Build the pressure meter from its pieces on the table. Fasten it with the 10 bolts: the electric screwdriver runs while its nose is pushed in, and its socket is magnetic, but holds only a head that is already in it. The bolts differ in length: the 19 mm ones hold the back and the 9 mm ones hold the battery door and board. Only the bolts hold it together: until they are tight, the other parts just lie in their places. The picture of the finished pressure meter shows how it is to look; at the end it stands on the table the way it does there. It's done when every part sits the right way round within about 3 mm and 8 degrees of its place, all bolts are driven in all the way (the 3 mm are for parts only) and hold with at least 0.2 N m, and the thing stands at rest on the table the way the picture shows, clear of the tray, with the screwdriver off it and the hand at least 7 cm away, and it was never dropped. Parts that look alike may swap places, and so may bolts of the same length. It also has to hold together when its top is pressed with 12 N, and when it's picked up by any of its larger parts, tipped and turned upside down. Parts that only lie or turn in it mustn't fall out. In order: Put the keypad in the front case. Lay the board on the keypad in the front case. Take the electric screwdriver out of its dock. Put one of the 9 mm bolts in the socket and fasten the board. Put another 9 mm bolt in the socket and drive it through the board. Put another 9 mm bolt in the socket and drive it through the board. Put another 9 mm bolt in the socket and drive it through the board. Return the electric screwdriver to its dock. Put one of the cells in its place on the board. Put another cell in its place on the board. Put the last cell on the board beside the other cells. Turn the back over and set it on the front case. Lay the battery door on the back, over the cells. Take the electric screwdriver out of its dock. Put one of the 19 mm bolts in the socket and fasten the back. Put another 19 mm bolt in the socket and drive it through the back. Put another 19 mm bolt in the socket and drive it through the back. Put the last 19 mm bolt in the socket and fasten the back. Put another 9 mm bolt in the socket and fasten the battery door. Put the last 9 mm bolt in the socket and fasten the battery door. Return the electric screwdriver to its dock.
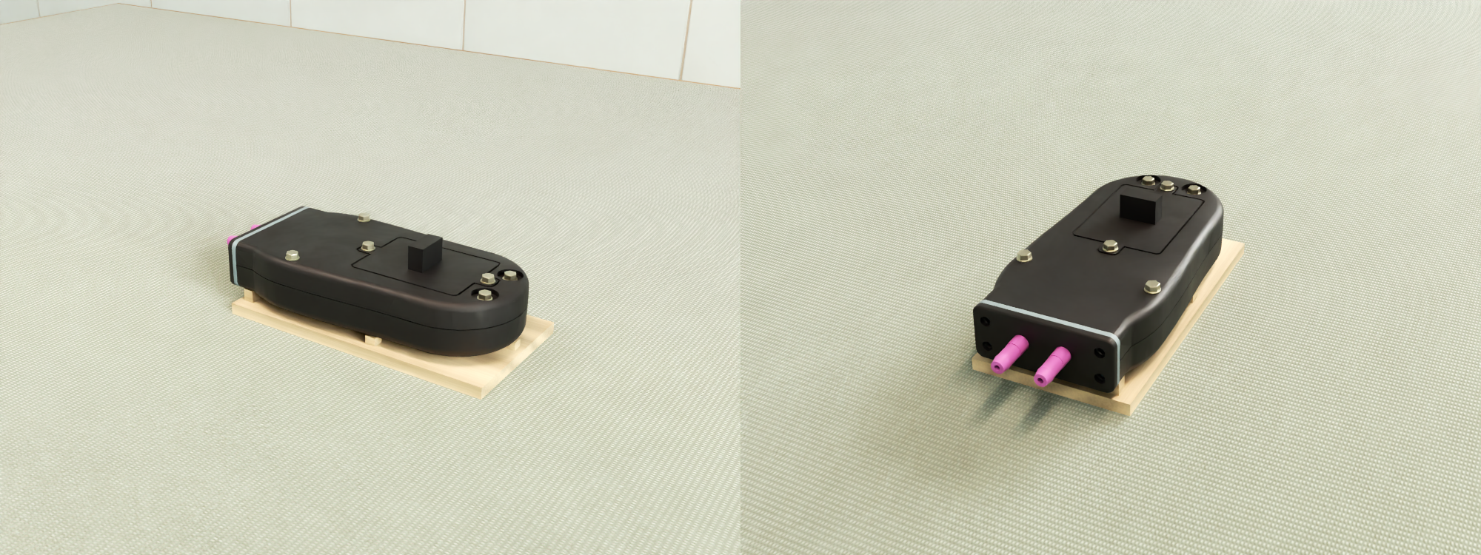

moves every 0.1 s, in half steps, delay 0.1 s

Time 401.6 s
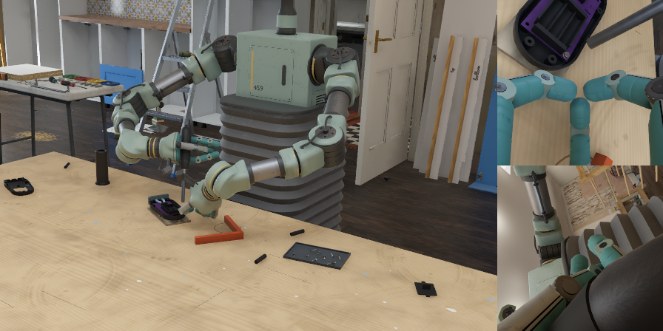C517 R476629704599496490511550586026t500527635i513512656m485508655e406613777 L465664678463559572498422563007t500512633i510494633m490494633e552610654

Rt503508493i503499500
Rt503508493i501497500m502495499
Rt503508493i500497500
Rt503508493i499496500
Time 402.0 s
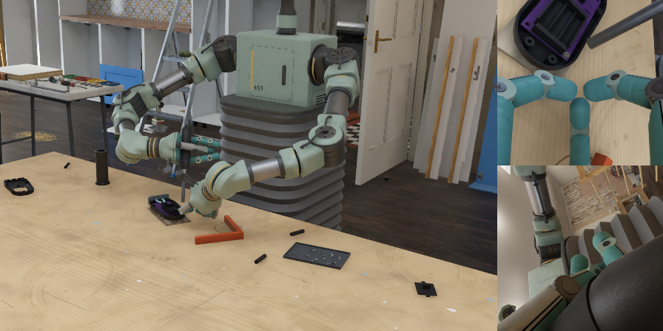C517 R476629704599496490511550586028t500527635i516514656m485508655e406613777 L465664678463559572498422563007t500512633i510494633m490494633e552610654

Rt503508493i499496500
Rt503508493i500496500
Rt503508493i498496499
Rt503509493i497495499
Rt503508493i498496499
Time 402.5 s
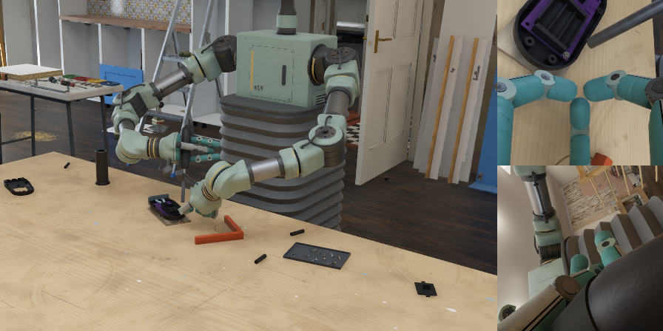C517 R475629704599496490511550586028t500527635i516514656m485508655e406613777 L465664678463559572498422563007t500512633i510494633m490494633e552610654

Rt503510492i498495499
Rt502510491i497494499
Rt502510491i497494499
Rt502510491
Rt503509492
Rt503509492i498495499
Rt503509492
Rt503509492
Rt503508493i500495499
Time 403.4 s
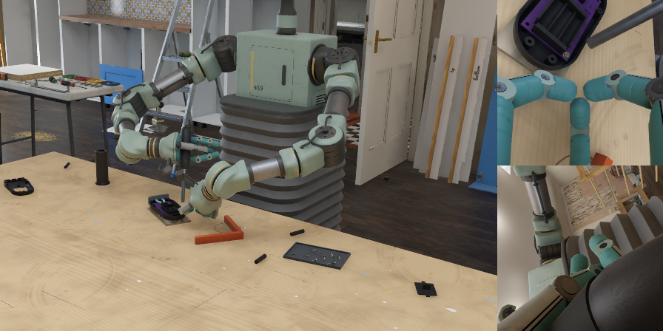C517 R475629704599496490511550586024t500527634i511511655m485508655e406613777 L465664678463559572498422563007t500512633i510494633m490494633e552610654

Rt503508493
Rt503508493i501496499
Rt503508493i500496499m501495500
Rt503508493i499496499
Rt503508493
Rt503508493
Rt503508493m504493498
Rt503508493m505493498
Rt503508493
Rt503508493i500497500m500496499
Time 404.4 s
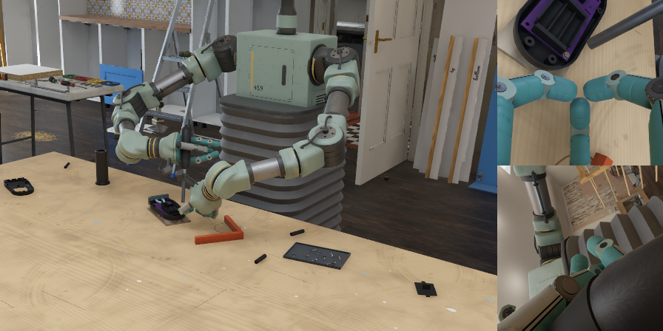C517 R476629704599496490511550586023t500527634i510510654m486508655e406613777 L465664678463559572498422563007t500512633i510494633m490494633e552610654

Rt503508493
Rt503508493 L502496502
Rt503508493i500497500 L509488492
Rt503508493i501497501 L516478478
Rt503508493i501498501 L532464457499498494500
Rt503508493i503498501 L550458441496494489500
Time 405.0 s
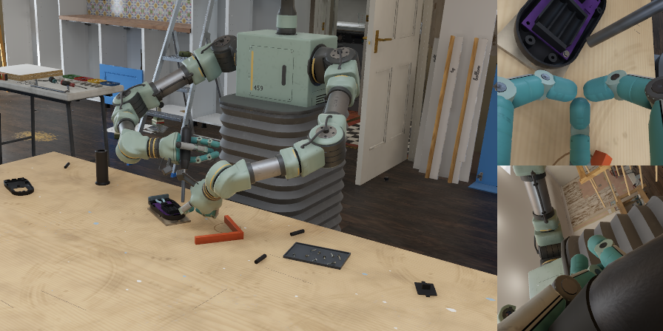C517 R475629704599496490511550586025t500527634i513513656m485508655e406613777 L466662675463559572497423563007t500512633i510494633m490494633e554608653

Rt503508493i503498501 L572464431491486473500
Rt503508493i503498500 L590476429486480458500
Rt503508493 L604490429479472447500
Rt503508493i498495499 L614496429477468443500
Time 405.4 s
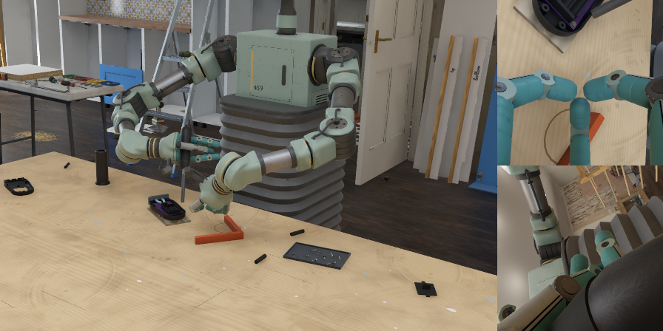C517 R476629703599496490511550586028t500527635i516515656m485508655e406613777 L478659664469570565479429567007t500512633i510494633m490494633e562600648

Rt503508493i498495499 L618500428475464444500
Rt503508493i498495499 L618500428473462446500
Rt503508493i500496499 L618502428471460447500
Rt503508493i499495499 L618504428470458449500
